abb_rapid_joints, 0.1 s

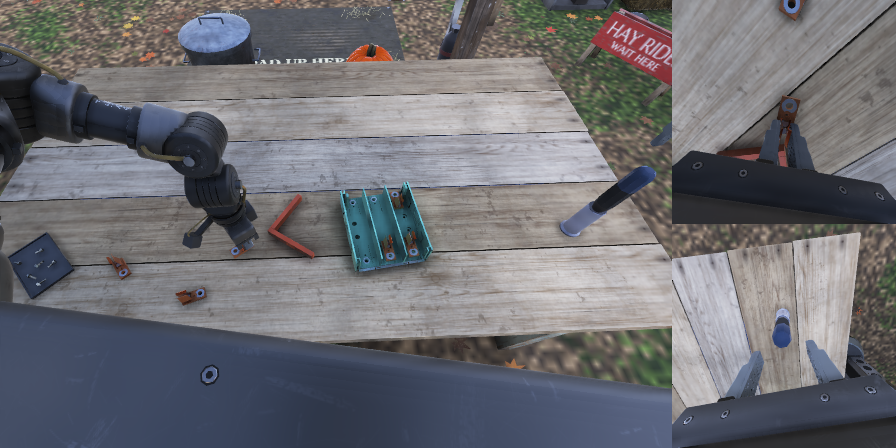R joints 118 47 -134 69 -75 26 1, 561 -539 279, 0 0 -100, -96 -29 0, 60. L joints 84 37 -116 118 -65 -18 123, 404 253 56, 1 0 -100, 71 70 0, 13. Torso joints 764. Base. Head 7 60. Camera 116 9 682, 50 6 -87, 12 -99 0
T_ROB_R: MoveAbsJ [117.9,47.3,-134.5,68.8,-75.1,25.6,0.9], vmax, fine, tool0;
T_ROB_R: g_MoveTo 59.8;
T_ROB_L: MoveAbsJ [83.8,37.0,-116.5,118.4,-64.9,-18.5,123.0], vmax, fine, tool0;
T_ROB_L: g_MoveTo 12.7;
Set_torso [763.6];
Set_base [0.0,0.0,0.0];
Set_head [7.0,60.1];

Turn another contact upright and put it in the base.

T_ROB_R: MoveAbsJ [117.8,47.3,-134.5,68.6,-75.0,25.7,0.8], vmax, fine, tool0;
T_ROB_L: MoveAbsJ [86.5,30.4,-115.0,115.8,-67.1,-14.3,112.3], vmax, fine, tool0;
T_ROB_L: g_MoveTo 3.0;
